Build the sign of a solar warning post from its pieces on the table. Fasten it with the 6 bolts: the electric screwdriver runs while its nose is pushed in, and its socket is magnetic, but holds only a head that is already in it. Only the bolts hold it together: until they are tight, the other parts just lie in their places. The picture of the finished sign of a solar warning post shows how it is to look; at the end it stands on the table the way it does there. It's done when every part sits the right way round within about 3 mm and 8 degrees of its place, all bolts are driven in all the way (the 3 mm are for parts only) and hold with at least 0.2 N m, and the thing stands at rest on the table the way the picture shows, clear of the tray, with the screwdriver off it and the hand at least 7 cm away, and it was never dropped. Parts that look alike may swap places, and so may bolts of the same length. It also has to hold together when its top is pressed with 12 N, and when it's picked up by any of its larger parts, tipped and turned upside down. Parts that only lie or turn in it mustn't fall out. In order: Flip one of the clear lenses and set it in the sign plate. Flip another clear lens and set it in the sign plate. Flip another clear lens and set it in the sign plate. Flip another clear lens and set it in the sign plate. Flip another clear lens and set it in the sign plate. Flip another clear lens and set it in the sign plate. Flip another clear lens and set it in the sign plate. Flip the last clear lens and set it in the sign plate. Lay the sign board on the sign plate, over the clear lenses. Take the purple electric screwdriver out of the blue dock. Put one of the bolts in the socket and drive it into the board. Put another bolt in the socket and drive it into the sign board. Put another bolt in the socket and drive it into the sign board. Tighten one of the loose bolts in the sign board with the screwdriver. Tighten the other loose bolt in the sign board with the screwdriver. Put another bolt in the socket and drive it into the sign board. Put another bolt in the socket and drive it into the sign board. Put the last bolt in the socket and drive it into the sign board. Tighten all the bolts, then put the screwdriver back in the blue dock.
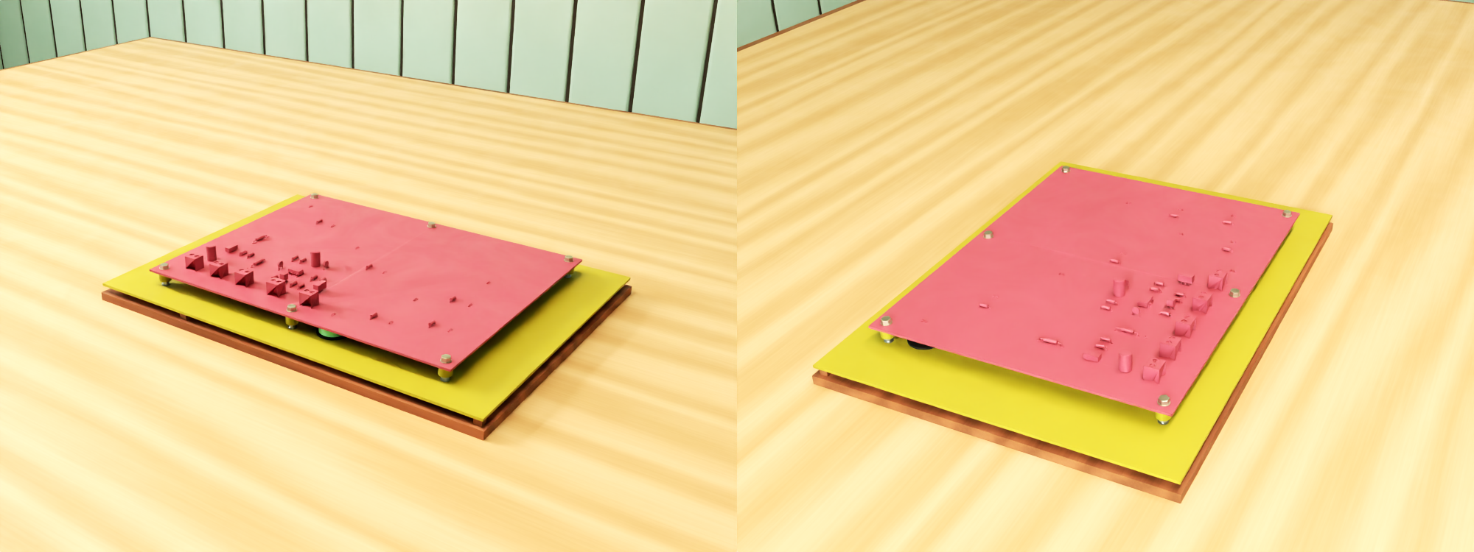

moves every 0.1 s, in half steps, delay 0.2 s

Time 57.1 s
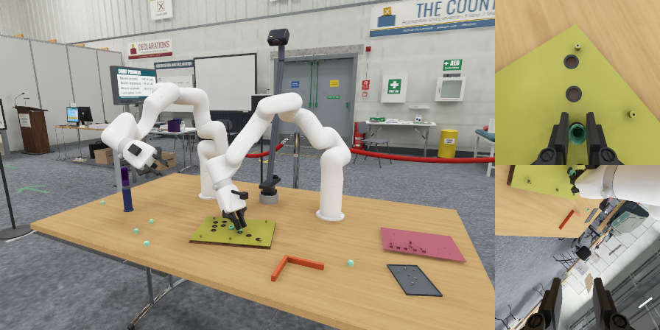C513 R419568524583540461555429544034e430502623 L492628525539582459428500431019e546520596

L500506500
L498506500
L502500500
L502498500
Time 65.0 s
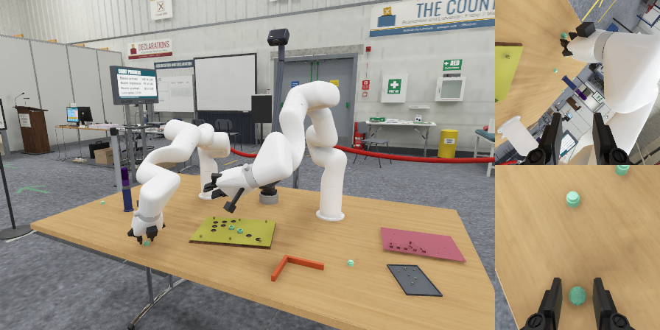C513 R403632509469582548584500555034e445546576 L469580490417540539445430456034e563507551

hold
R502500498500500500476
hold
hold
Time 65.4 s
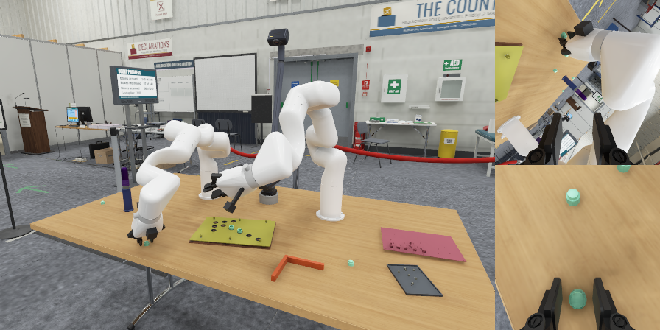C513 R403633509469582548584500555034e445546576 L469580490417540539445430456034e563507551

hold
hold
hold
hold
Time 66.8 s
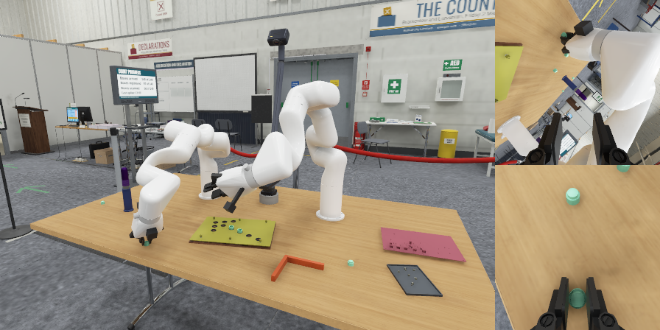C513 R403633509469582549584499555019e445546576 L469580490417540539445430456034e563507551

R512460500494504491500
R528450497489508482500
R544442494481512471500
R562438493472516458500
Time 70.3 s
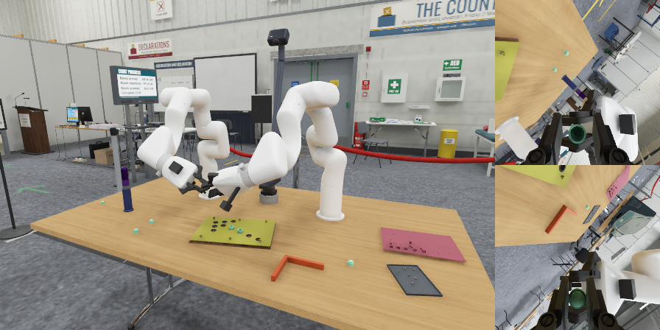C513 R462580502583540462555429544019e437504615 L465580495417540539445430456034e563506553

hold
hold
hold
hold
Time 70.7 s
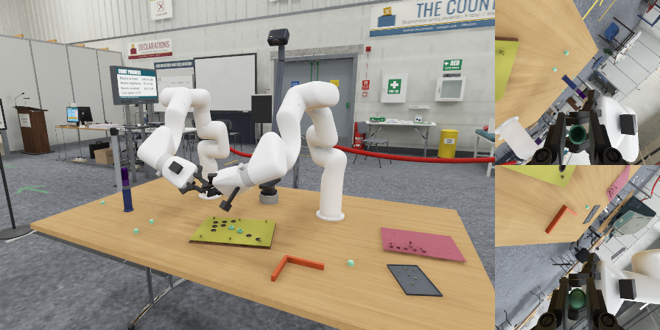C513 R462580502583540462555429544019e437504615 L465580495417540539445430456019e563506553

hold
hold
hold
hold
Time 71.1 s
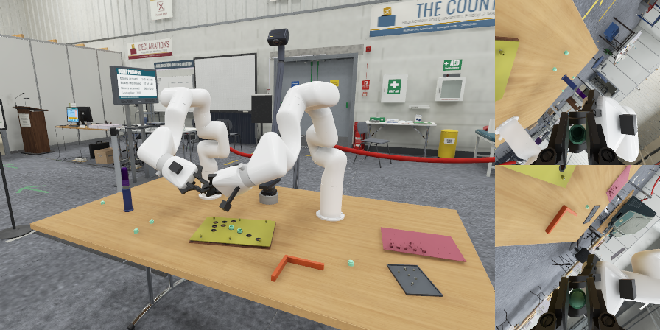C513 R462580502583540461555429544019e437504615 L465580495417540539445430456019e563506553

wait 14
R500500500500500500515
R500500500500500500514
hold
hold
hold
hold
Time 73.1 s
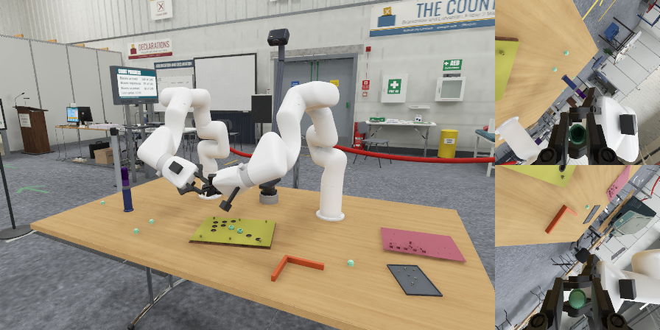C513 R462580502583540461555429544033e437504615 L465580495417540539445430456019e563506553

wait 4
R498502502
R493502507 L504502497
R486502515500500502504 L508506499501502496500
R474508525504498510500 L515520505502504489500
R465518534509496515500 L520532519503506481500
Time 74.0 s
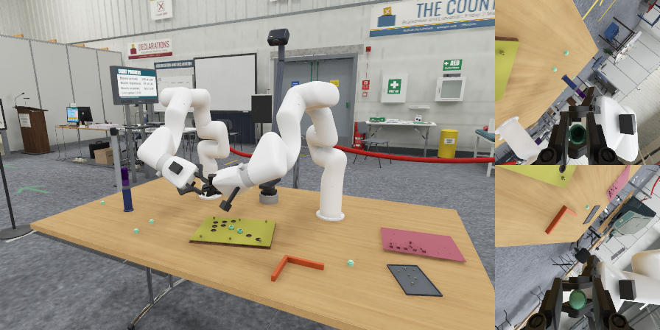C513 R460580503583541461555429544033e437504616 L466581494418541539444430456019e563506553

R449530545514492524497 L525548536505510471500
R440536551520488531500 L527556550506512462500
R428546555523484541500 L532568566504514453500
R422554556529482548500 L537574573503516447500
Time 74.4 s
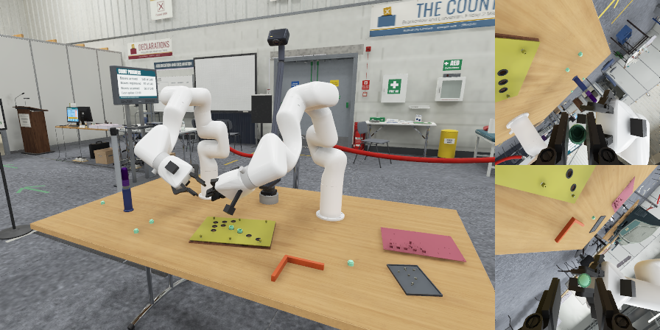C513 R453585511579553468562433542037e437503619 L470588499427551545432440457019e563506554

R422556556529480550500 L541568572496516444500
R420556556531480551500 L548566569491516437500
R419556559531480551500 L554556566480516434500e493496540
R423552558531480551500 L556542553472516434500
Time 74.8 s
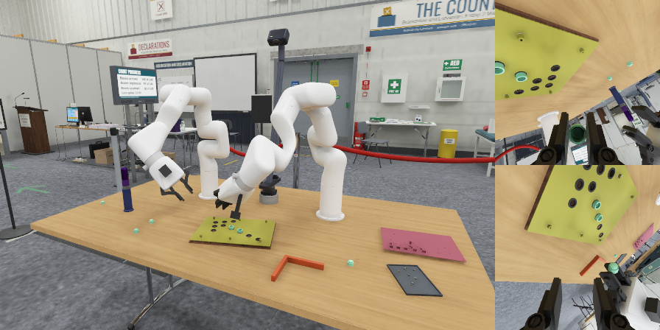C513 R437596522560579489576448539034e437503619 L478603514455573551411471464019e561506558

R419554561534478553500 L556530543460518436500
R417556561534478553500 L550522532449518440500
R417558559533480551500 L532512521439520452500
R418556555531480551500 L513506516435522463500
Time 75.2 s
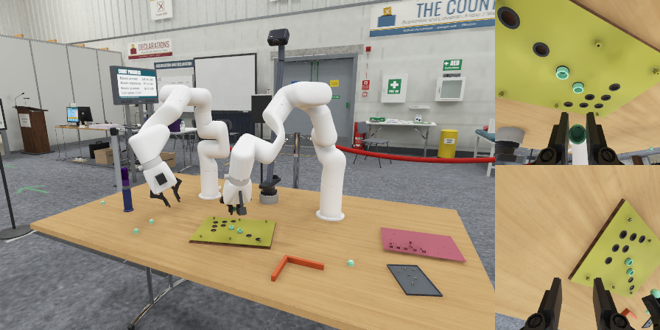C513 R421606534529595515585468541034e437504616 L490611524498593536403507477019e562504567

R426558553531480549500 L491510516431526477500
R432556554531480547500 L469518522429530490500
R443548546528484542500 L451526531434532505500e492508560
R453538535522486535500 L436530542442532516500
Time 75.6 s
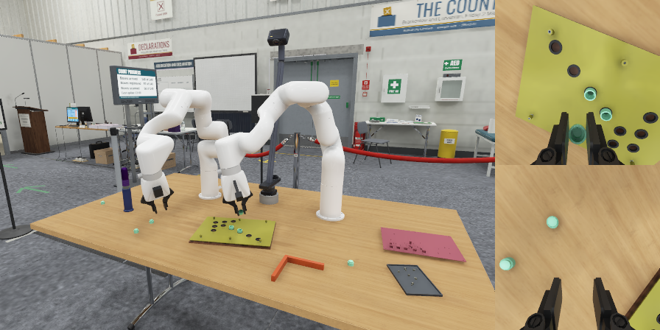C513 R405618546494593536587487548034e438507610 L491613528521597490403520485019e563504576

R468528524514490524500 L437534547453532520500
R477520518511492516500 L442538551463530521500
R489510508 L457536542475524519500
L471530529484516515500
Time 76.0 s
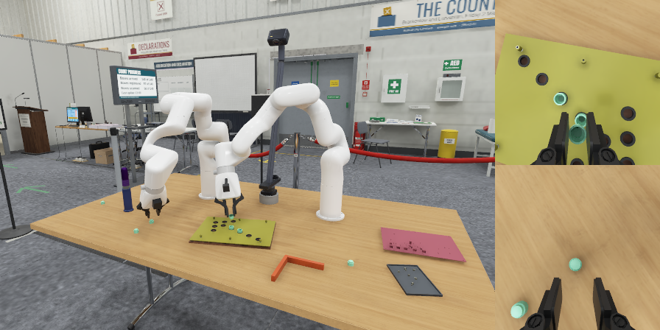C513 R396625553472584547584498554034e440510605 L480620535507587452400508501019e559507588

R498500500500500502500 L484520513493508509500
L491516508
hold
hold
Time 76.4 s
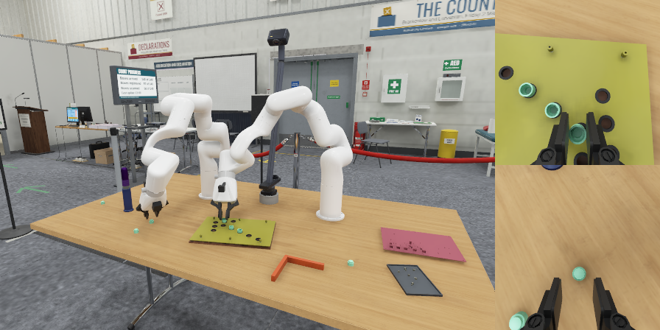C513 R395626553469582548584499555034e440510604 L474625541494582443401500510019e557511594

L500500500498500500500
hold
hold
hold
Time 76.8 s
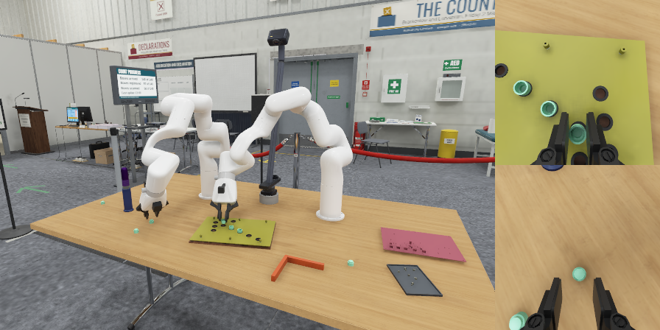C513 R395626553469582548584500555034e440510604 L474626541494582443401500511019e556511594

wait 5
L500502500
L498506500
L496510503
L497508505
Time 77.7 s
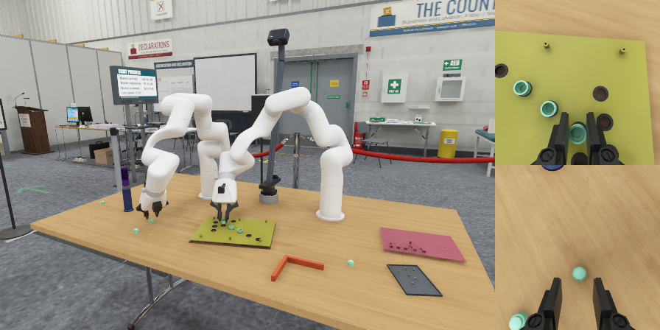C513 R395626553469582548584500555034e440510604 L474626541494582443401500510019e556511595

L498508502
L500506500
L500506498
L500506500
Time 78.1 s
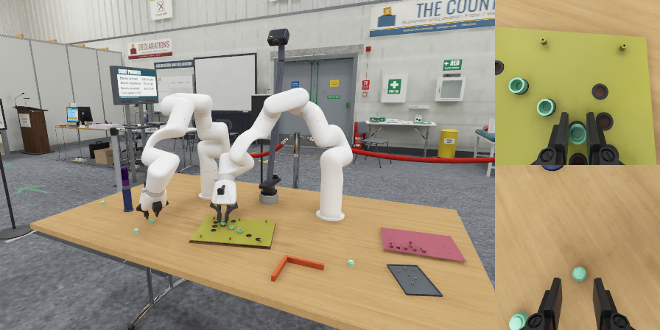C513 R395626553469582548584500555034e440510604 L473628541494582443401500510019e555512595

hold
L500500500
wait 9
L500500500500500500515
R497502507 L500500500500500500505
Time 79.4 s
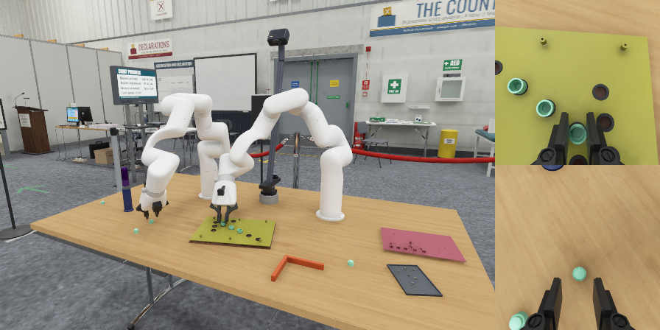C513 R395626553469582548584500555034e440510604 L473628541494582443401500510019e555512595

R494506513
R487516520
R486522523 L500498500
R488528522 L500490500
